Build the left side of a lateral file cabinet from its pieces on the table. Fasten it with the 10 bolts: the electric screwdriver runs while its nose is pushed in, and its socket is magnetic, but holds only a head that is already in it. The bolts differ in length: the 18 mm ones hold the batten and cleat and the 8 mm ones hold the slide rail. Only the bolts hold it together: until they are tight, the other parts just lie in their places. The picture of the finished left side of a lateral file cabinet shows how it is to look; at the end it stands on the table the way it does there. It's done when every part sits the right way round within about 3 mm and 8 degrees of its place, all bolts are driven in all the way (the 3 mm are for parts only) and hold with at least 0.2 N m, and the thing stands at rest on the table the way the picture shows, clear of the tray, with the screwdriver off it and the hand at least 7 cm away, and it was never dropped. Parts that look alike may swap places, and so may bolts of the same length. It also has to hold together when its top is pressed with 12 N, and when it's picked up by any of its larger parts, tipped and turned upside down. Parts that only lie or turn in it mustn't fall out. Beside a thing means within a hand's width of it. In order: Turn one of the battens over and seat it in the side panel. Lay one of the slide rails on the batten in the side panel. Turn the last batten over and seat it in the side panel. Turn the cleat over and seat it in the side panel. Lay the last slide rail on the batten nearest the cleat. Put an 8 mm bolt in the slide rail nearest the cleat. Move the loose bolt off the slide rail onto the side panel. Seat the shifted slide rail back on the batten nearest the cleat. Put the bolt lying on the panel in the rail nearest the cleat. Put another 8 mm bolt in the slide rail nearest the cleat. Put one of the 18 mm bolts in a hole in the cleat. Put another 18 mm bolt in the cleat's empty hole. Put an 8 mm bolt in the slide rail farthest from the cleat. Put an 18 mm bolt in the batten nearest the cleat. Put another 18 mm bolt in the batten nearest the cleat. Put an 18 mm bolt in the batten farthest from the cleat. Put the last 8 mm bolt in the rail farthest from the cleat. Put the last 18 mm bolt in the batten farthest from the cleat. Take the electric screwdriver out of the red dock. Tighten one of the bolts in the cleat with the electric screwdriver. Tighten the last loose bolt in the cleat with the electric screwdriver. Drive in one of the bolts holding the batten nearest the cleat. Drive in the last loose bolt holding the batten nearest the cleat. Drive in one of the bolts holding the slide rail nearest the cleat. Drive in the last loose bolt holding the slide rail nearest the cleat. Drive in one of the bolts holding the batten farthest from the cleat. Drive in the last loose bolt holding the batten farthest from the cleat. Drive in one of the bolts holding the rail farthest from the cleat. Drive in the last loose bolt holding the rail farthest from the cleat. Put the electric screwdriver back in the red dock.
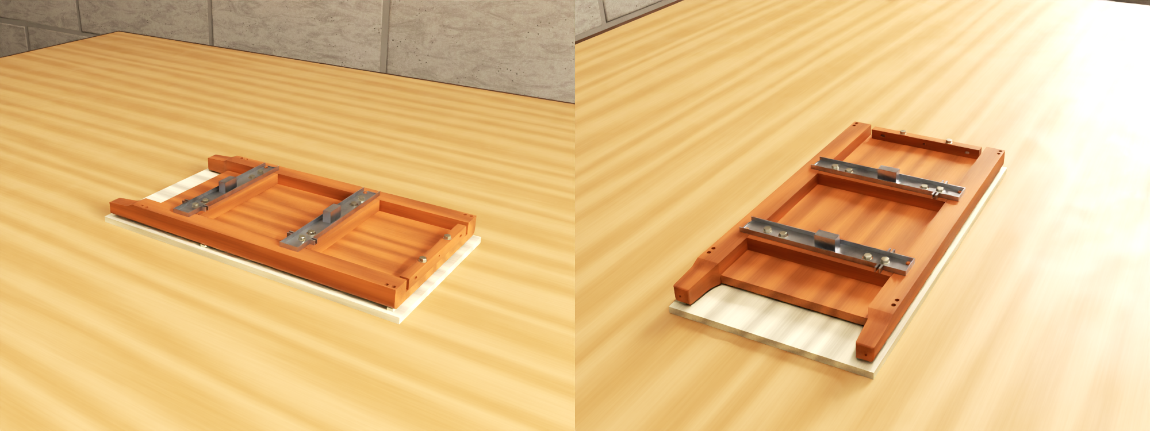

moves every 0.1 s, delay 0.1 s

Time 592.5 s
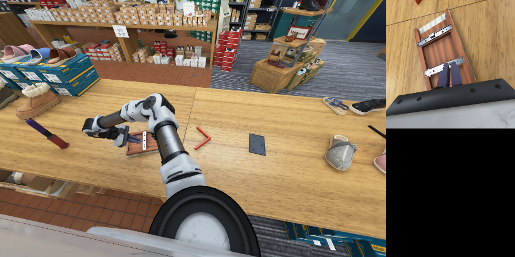C550 R421656356559578519511515402006e471574333 E509550

R451513497489490495500
R463516498491492496500
R475516499494495498500
R487514500497497499500
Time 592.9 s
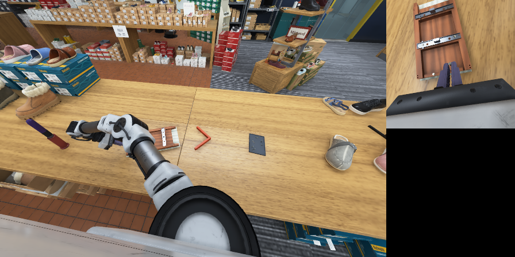C550 R403661355563576515524499403006e448585320 E509550

R495509501
R499504501
hold
hold
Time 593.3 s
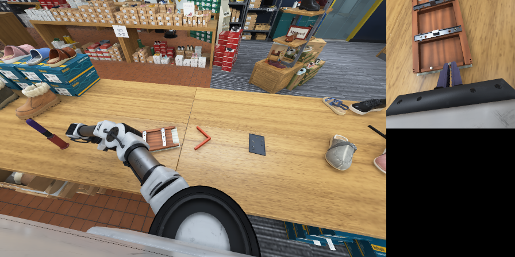C550 R400664355563576515525498403006e443590314 E509550

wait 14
R501501501
hold
hold
hold
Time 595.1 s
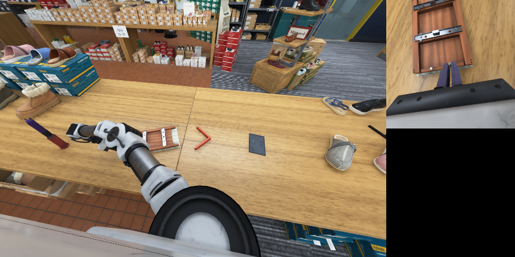C550 R401664355563576515525498403006e443590314 E509550

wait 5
R499500501
R499501501
R500502500
R500502500
R500502500
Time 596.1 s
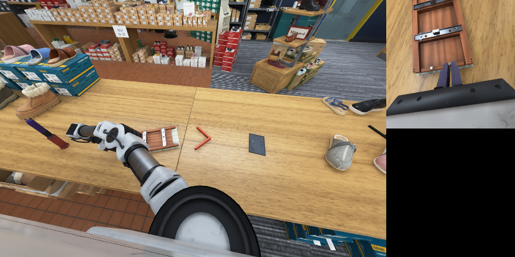C550 R401665355563576515525498403006e442590314 E509550

hold
R500503500
R500504500
hold
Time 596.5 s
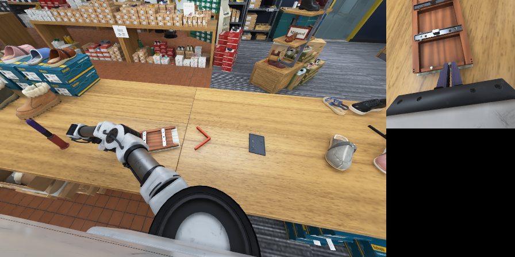C550 R400665355563576515525498403006e442591313 E509550

hold
hold
hold
hold
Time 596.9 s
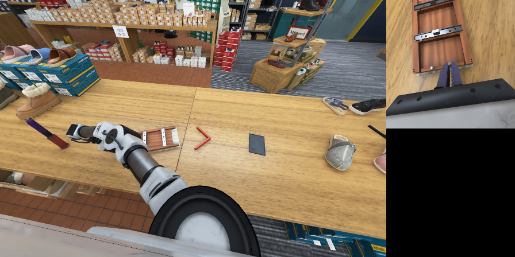C550 R400665355564576515525498403006e442591313 E509550

hold
hold
R500503500
R500501500
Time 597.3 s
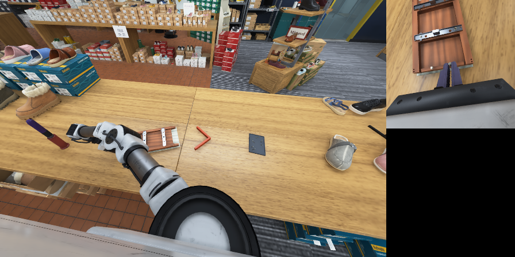C550 R400665355564576515525498403006e442591313 E509550

R500500500
R500499501
R501499501
hold
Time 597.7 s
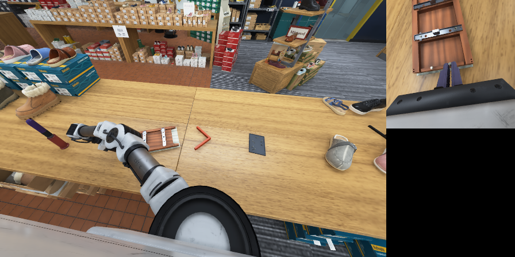C550 R400665355563576515525498403006e442590314 E509550

hold
R500501500
R500503500
R500503500
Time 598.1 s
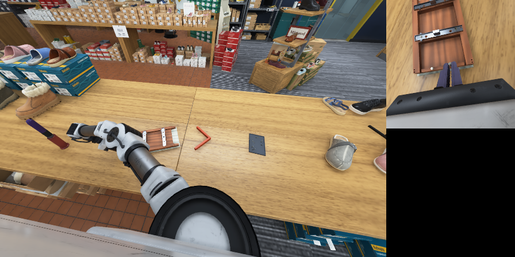C550 R401665355563576515525498403006e443590314 E509550

R500504500
hold
hold
hold
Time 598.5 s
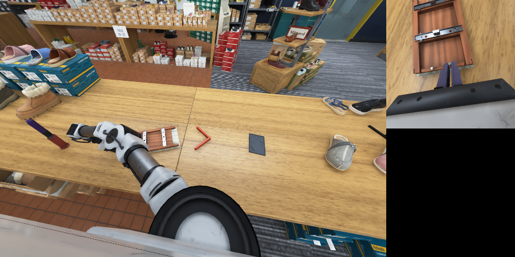C550 R401665356563576515525498403006e442591313 E509550

hold
hold
hold
hold
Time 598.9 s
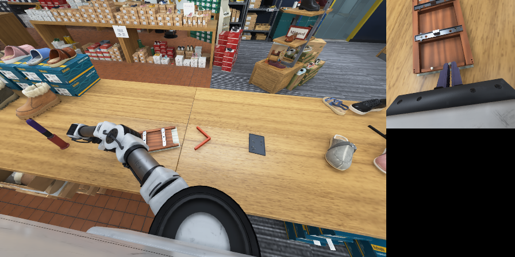C550 R401665356563576515525498403006e442591313 E509550

hold
R500502500
R500500500
hold
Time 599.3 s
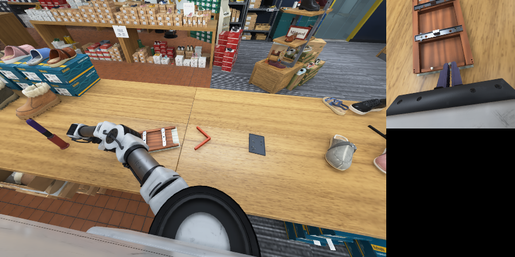C550 R401665356563576515525498403006e442591314 E509550

R500499499
R500499498
hold
R499501499
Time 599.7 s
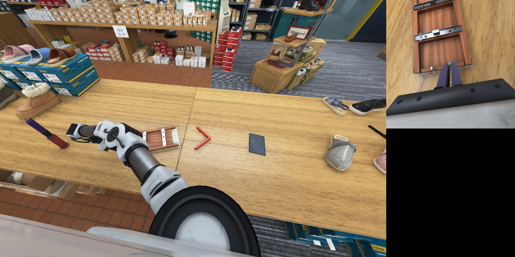C550 R401664355563576515525498403006e443590314 E509550

hold
R499502500
R500502501
hold
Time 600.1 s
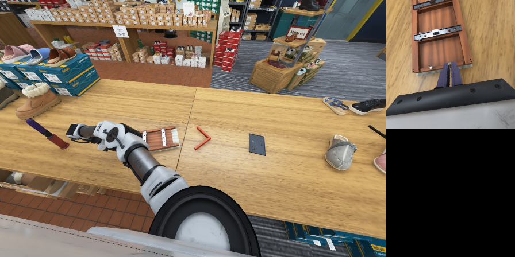C550 R400665355563576515525498403006e442590314 E509550

hold
hold
hold
hold
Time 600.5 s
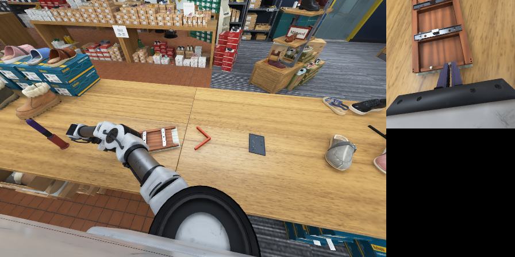C550 R400665355563576515525498403006e442591313 E509550

hold
hold
hold
hold
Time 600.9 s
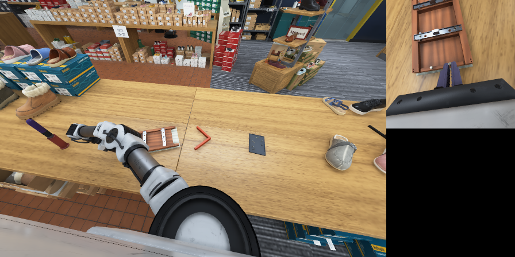C550 R400665355563576515525498403006e442591313 E509550

R501500500
R501499500
R502499501
hold
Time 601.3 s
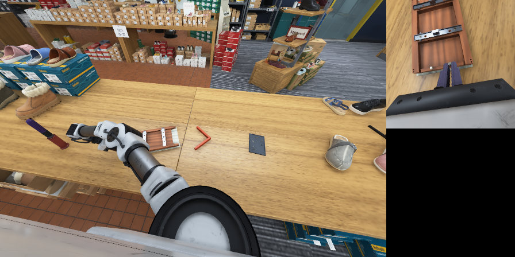C550 R401665355563576515525498403006e443590314 E509550

hold
R500500500
R500501500
R500502500
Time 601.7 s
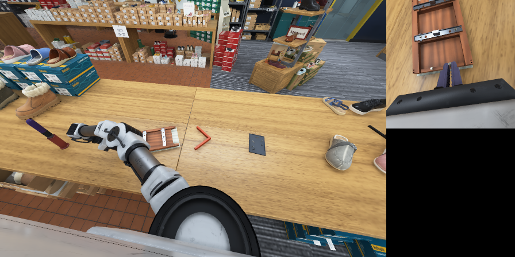C550 R401664355563576515525498403006e443590315 E509550

R500502500
R500502500
hold
hold
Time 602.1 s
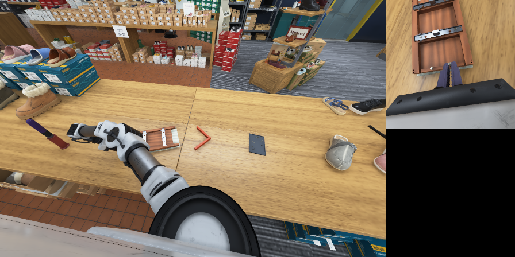C550 R401665355563576515525498403006e443590314 E509550

hold
hold
hold
hold
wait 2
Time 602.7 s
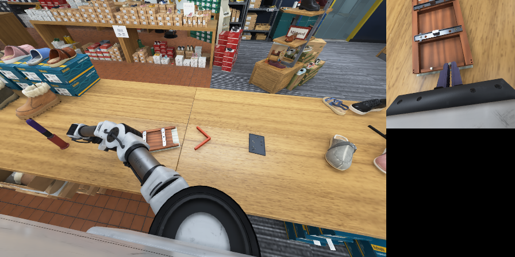C550 R401665355563576515525498403006e443590314 E509550

R500501500
R500499500
R499499501
R498499501
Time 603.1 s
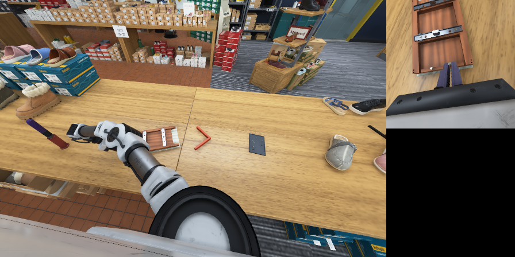C550 R401665355563576515525498403006e443590314 E509550

hold
hold
R500501501
hold
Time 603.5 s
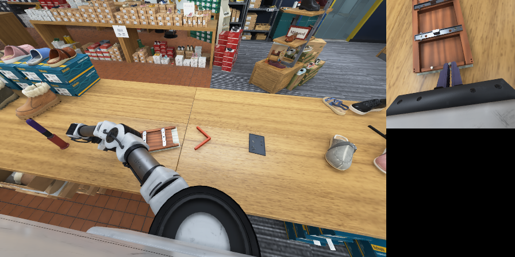C550 R400664355563576515525498403006e442590314 E509550

R500502500
R500503500
hold
hold
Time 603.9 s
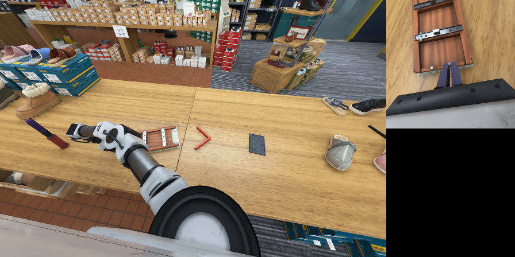C550 R400665355563576515525498403006e442591313 E509550

hold
hold
hold
hold
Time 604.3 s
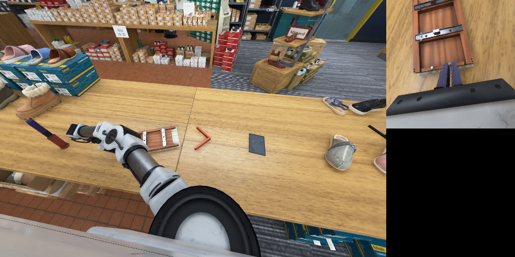C550 R400665356563576515525498403006e442591313 E509550

hold
hold
R500502500
R501500500
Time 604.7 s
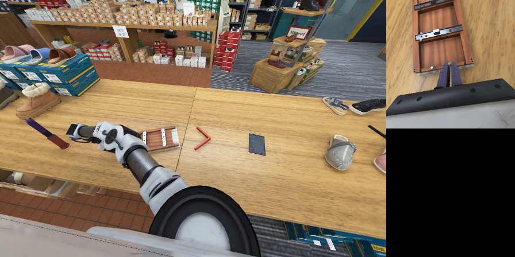C550 R400665356563576515525498403006e442591313 E509550

R501499500
R502499499
R501499498
hold
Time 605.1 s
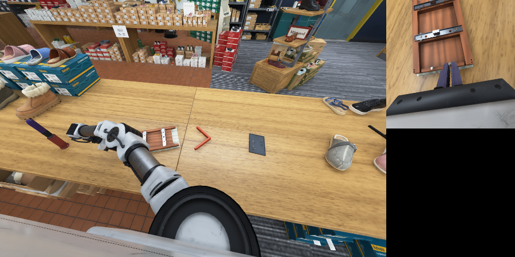C550 R401664355563576515525498403006e443590314 E509550

hold
R500501500
R500502500
R501503500
hold
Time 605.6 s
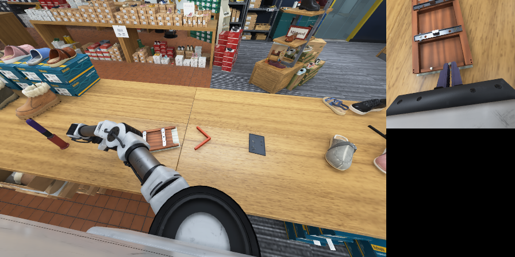C550 R401665355563576515525498403006e443590314 E509550

hold
hold
hold
hold
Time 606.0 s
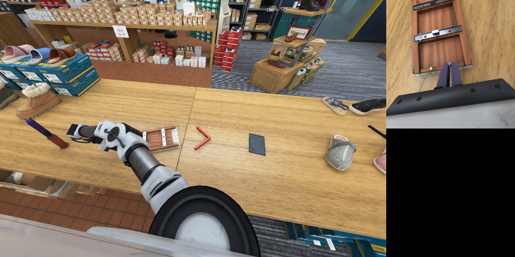C550 R401665355563576515525498403006e443590314 E509550

hold
hold
hold
hold
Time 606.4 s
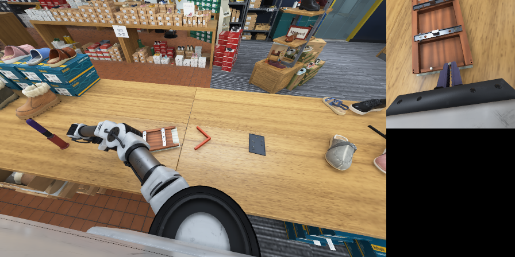C550 R401665355563576515525498403006e443590314 E509550

R500500500
R500499500
R499499500
R498499499
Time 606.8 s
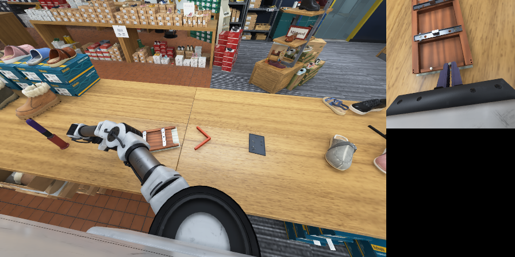C550 R401665355563576515525498403006e443590315 E509550

hold
hold
R500502500
hold
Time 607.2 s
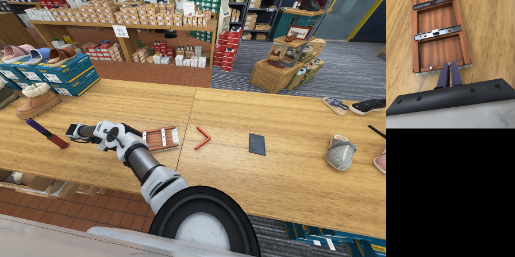C550 R400664355563576515525498403006e443590314 E509550

R500502500
R500502500
hold
hold
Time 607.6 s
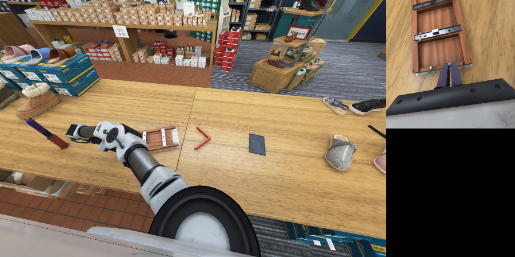C550 R400665355563576515525498403006e442590314 E509550

hold
hold
hold
hold
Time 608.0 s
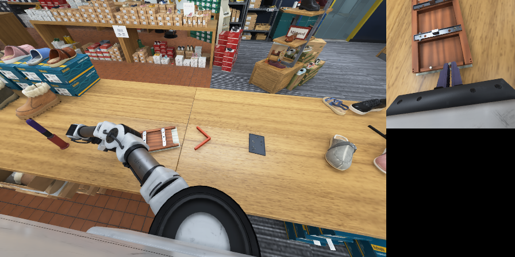C550 R400665355563576515525498403006e442590314 E509550

hold
hold
R500501500
R500500500
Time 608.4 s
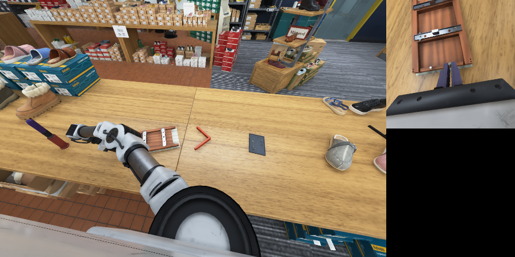C550 R400665355563576515525498403006e442590314 E509550

R501499500
R501500501
R501500501
hold
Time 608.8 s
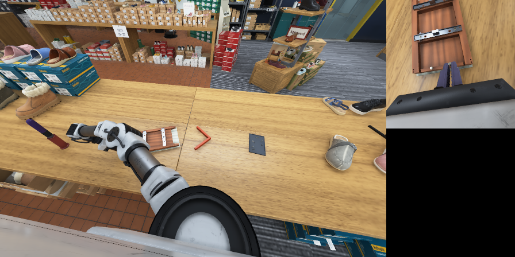C550 R401665355563576515525498403006e443590314 E509550

hold
R500501500
R500502500
R500503500
hold
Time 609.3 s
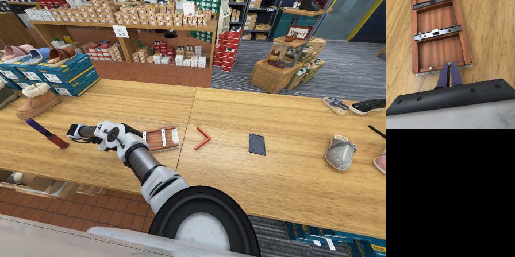C550 R401665355563576515525498403006e443590314 E509550

hold
hold
hold
hold
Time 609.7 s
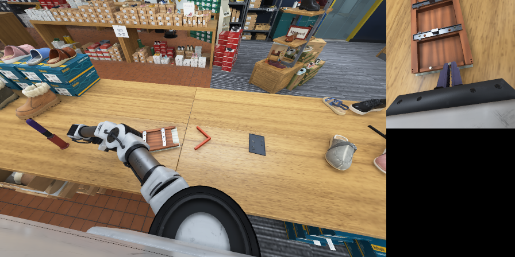C550 R401666355563576515525498403006e443591314 E509550

hold
hold
hold
hold
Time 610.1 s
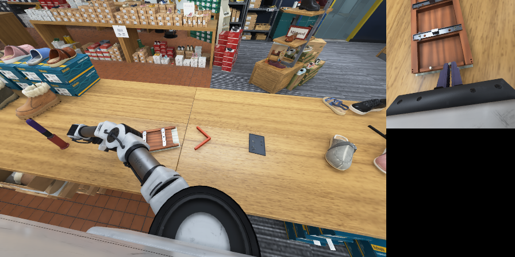C550 R401666355563576515525498403006e443591314 E509550

hold
hold
hold
hold
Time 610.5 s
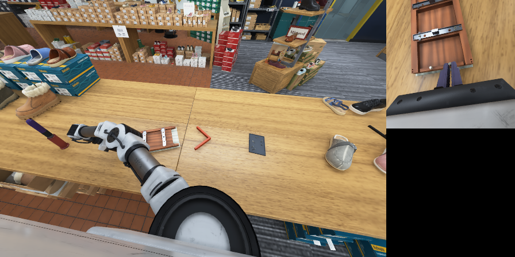C550 R401666355563576515525498403006e443591314 E509550

hold
hold
hold
hold
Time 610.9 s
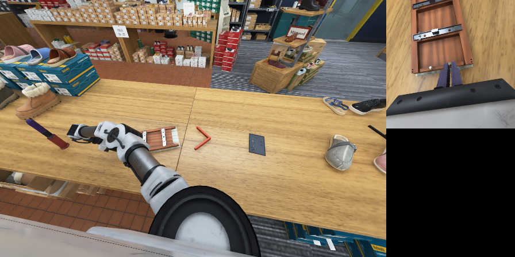C550 R401666355563576515525498403006e443591314 E509550

hold
hold
R500500500500500500514
R500500500500500500505
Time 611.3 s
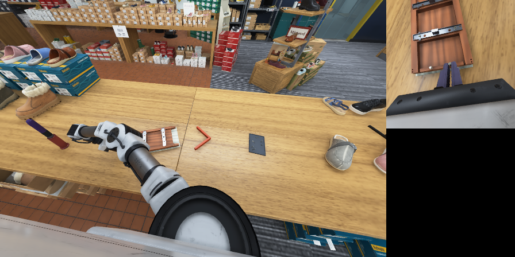C550 R401666355563576515525498403006e443591314 E509550

hold
hold
hold
hold
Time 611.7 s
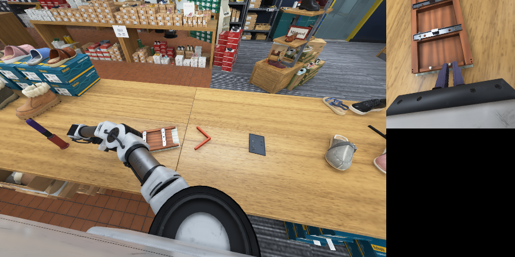C550 R401666355563576515525498403011e443591314 E509550

hold
hold
hold
hold
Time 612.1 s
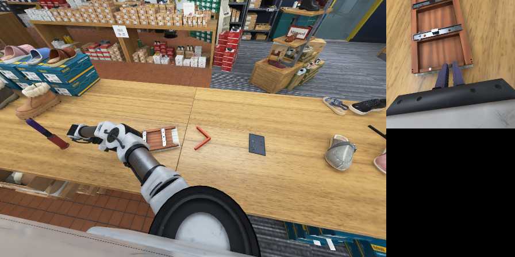C550 R401666355563576515525498403011e443591314 E509550

hold
hold
hold
hold
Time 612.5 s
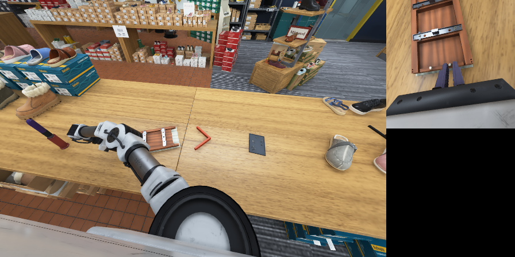C550 R401666355563576515525498403011e443591314 E509550

hold
hold
hold
hold
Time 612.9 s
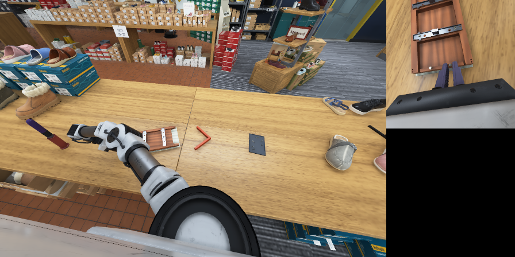C550 R401666355563576515525498403011e443591314 E509550

hold
hold
hold
hold
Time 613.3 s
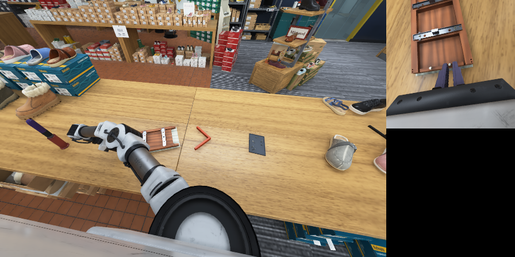C550 R401666355563576515525498403011e443591314 E509550

hold
hold
hold
hold
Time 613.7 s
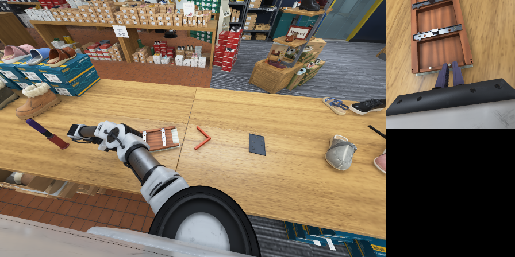C550 R401666355563576515525498403011e443591314 E509550

hold
hold
hold
hold
